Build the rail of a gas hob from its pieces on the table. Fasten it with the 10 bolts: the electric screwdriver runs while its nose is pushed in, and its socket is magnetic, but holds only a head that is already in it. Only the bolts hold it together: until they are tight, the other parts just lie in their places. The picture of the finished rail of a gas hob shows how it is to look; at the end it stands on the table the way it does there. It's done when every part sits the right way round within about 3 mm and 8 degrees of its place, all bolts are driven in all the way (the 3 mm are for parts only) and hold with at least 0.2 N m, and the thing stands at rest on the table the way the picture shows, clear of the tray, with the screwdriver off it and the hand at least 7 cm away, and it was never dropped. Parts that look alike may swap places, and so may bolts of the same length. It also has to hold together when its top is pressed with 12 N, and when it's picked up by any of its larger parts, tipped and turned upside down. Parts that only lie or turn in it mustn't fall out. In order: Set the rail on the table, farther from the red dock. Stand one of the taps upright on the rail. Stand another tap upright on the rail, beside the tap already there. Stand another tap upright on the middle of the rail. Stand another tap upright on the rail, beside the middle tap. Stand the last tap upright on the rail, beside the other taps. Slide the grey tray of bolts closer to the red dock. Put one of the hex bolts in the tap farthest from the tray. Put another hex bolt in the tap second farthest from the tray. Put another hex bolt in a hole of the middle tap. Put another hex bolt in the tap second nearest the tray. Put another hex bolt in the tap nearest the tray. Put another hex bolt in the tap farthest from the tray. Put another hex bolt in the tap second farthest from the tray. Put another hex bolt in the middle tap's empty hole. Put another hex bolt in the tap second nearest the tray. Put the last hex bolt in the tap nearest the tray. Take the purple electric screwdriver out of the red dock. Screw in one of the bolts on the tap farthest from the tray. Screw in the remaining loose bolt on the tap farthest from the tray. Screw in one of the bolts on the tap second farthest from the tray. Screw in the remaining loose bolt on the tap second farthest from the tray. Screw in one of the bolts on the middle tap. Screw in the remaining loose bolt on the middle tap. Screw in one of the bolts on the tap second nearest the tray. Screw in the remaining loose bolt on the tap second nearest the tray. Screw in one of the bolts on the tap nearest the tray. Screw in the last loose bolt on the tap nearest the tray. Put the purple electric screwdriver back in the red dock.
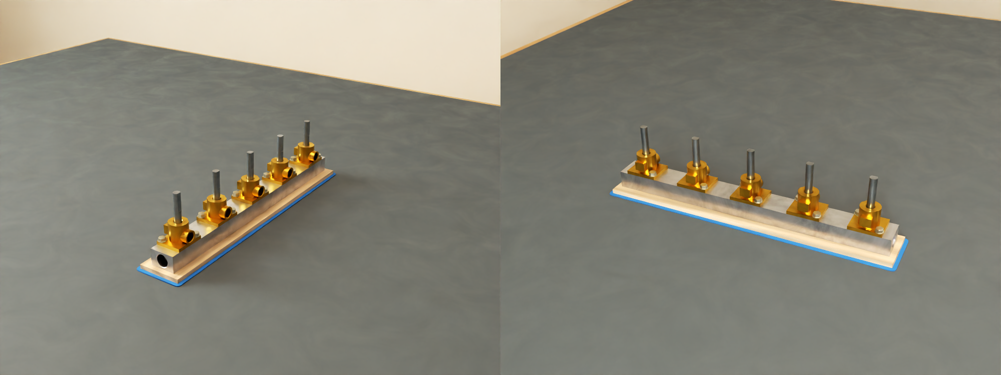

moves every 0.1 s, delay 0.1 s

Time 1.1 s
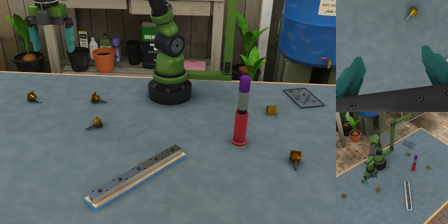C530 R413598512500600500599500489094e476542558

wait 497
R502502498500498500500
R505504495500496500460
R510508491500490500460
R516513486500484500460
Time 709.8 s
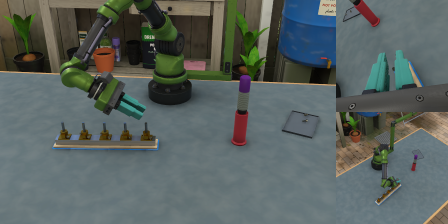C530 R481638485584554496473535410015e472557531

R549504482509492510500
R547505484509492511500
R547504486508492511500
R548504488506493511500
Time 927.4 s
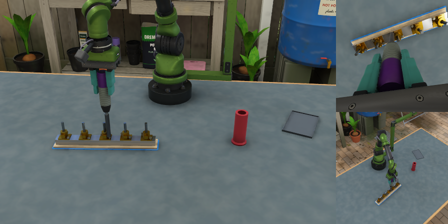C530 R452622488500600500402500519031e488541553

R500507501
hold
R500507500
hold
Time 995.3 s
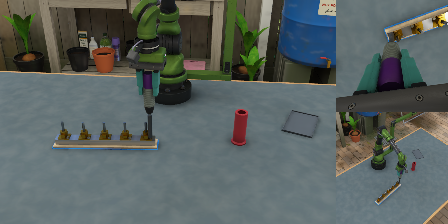C530 R484623488500600500402500519031e496538560

hold
hold
R500504501
hold
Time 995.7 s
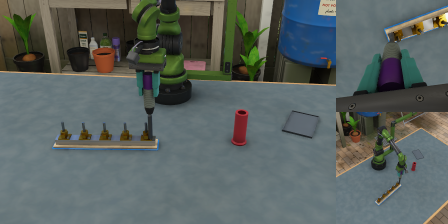C530 R484623488500600500402500519031e496538560

R500505501
hold
hold
hold
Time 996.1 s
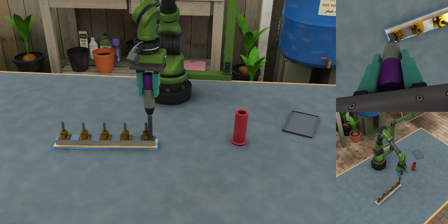C530 R484623488500600500402500519031e496539560

R500504500
hold
hold
hold
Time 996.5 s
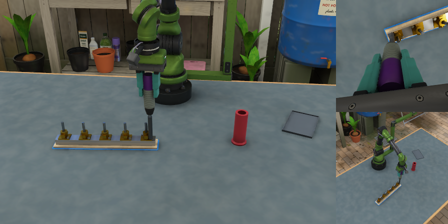C530 R484623487500600500402500519031e496539559

R500504501
hold
R500504501
hold
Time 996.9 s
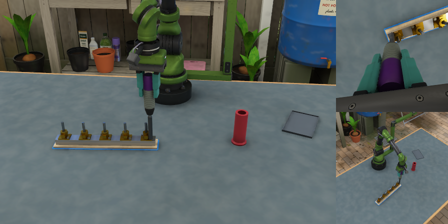C530 R484624487500600500402500519031e496539559

R500504501
hold
hold
R500504500
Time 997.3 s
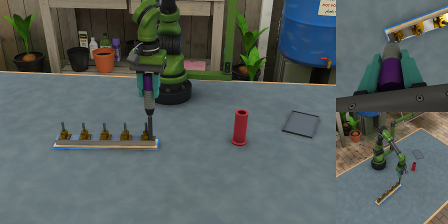C530 R484624487500600500402500519031e496539559

hold
hold
R501503500
hold
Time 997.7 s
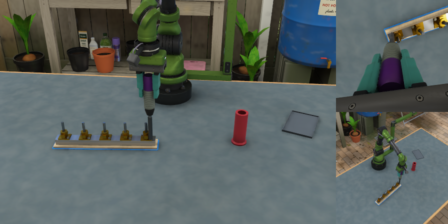C530 R484624487500600500402500519031e496539559

hold
hold
hold
hold
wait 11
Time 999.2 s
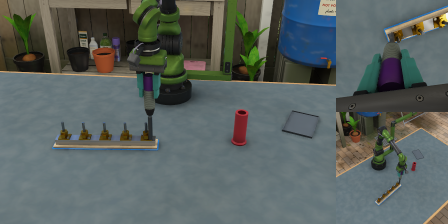C530 R484624487499600500402499519031e496539559

hold
hold
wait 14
R501502501
R501500501
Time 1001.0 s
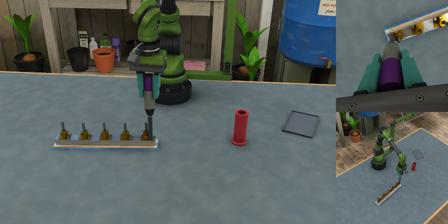C530 R484624487499600500402499519031e496539559

R502496500
R503491500500499499500
R507485499500497499500
R512479498500495499500
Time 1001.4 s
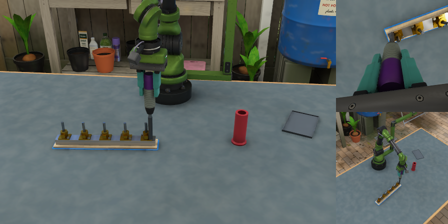C530 R484622487499600500402499518031e496538560

R519477498500493500500
R528476499500490500500
R537477501500487500500
R544479502500485499500
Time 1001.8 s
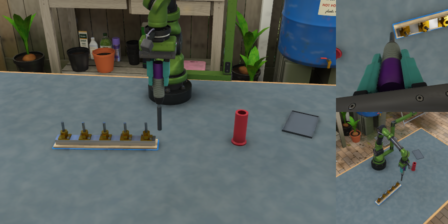C530 R492613487500600500400500508031e498538562

R548481503500484500500
R551482502500483500500
R553483503500483500500
R554485505500484499500
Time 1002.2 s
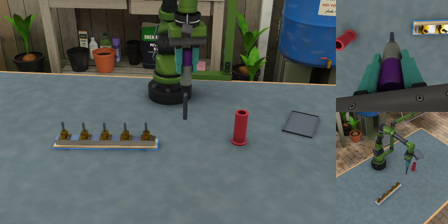C530 R513605488499600500401499484031e500538564

R553487506500484499500
R553489507500484499500
R549491508500485500500
R544494509500487500500e505503488
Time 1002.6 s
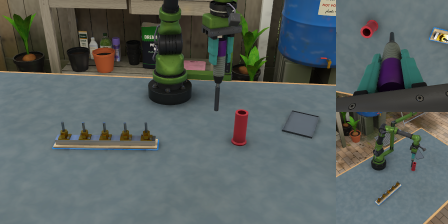C530 R536599490500600500408500460031e503538561

R534498507500490499500
R524503504500493499500
R516506503500495500500
R508507502
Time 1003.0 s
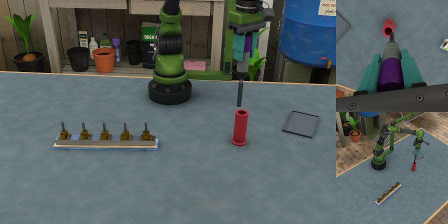C530 R551598493500600500416500446031e505540556

R503506502
R501505501
hold
hold
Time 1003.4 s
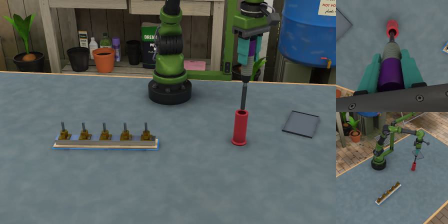C530 R553601494500600500417500445031e506540555

R499500500
hold
R500499500
hold
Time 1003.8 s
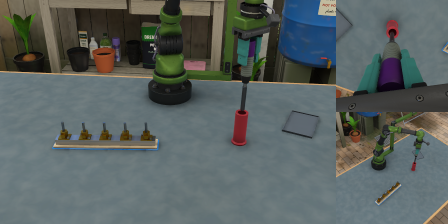C530 R553602494500600500417500445031e506540555

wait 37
R500500500
R500502499
R500504499
R500507500
R500512501
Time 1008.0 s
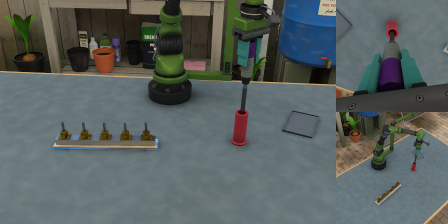C530 R553603494500600500417500445031e506540555

R500517500
R499524500
R499529499
R500532500
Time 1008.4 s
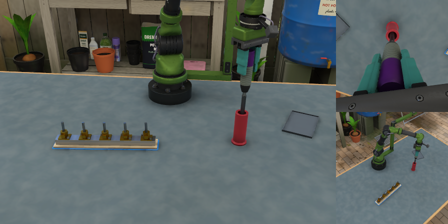C530 R553610494500600500417500445031e506540554

R500532500
R500528500
R499522500
R500515500
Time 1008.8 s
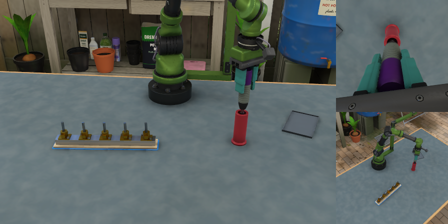C530 R553624494500600500417500445031e507541551

R501509500
R501504500
hold
hold
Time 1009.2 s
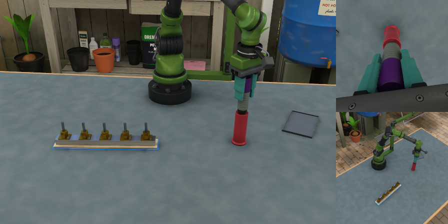C530 R553629494499600500417500445031e508542549

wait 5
R501501500499500499531
hold
hold
hold
hold
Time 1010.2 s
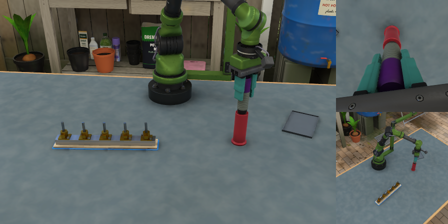C530 R553629494500600500416500445032e507542549

R500500500
hold
R500497500
R499494500
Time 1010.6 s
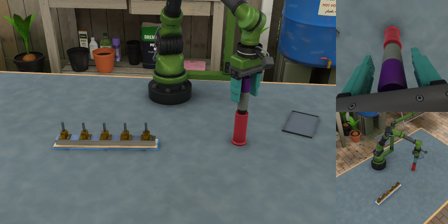C530 R553629494500600500417500445062e507542549

R499487500
R499480500
R500473500
R501469500
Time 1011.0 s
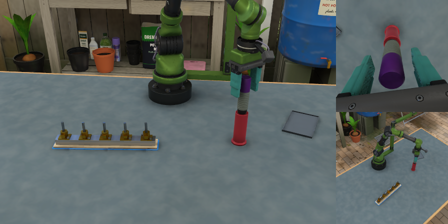C530 R553624494500600499417500445062e507541551

R501471500
R500475500
R500481500
R500487499
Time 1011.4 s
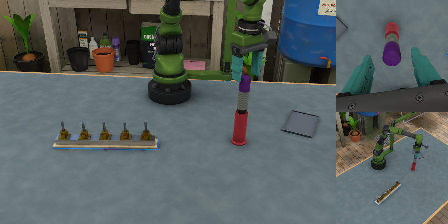C530 R553612494500600499416500445062e506540555

R500494499
R501498500
hold
hold
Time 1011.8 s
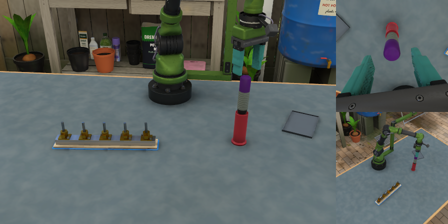C530 R553608494500600500416500445062e506540555

hold
hold
hold
hold
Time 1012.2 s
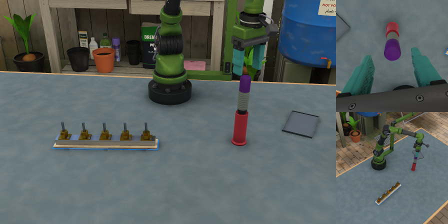C530 R553608494500600500417500445062e506540555

hold
hold
hold
hold
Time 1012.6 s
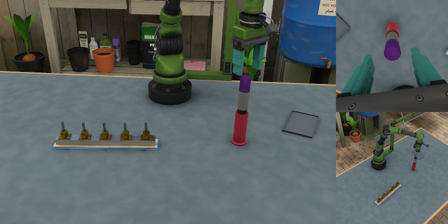C530 R553608494500600500417500445062e506540555

done
